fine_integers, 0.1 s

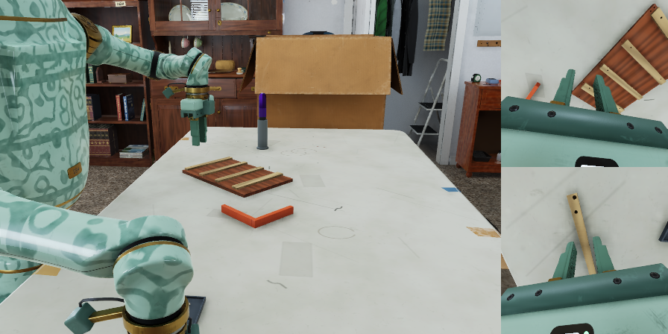R 514 -512 24, 0 0 -100, -29 96 0, 28. L 372 299 153, 0 0 -100, 26 96 0, 31. Base. Camera 666 -904 458, -12 95 -30, 99 12 -1
51384,-51156,2367,4583,-31056,-36,2766,37185,29861,15277,-4170,-31114,-54,3081,0,0,0

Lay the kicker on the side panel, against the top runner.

51323,-51132,1615,4583,-31066,-24,2766,37217,29852,15277,-4169,-31113,-54,3081,0,0,0
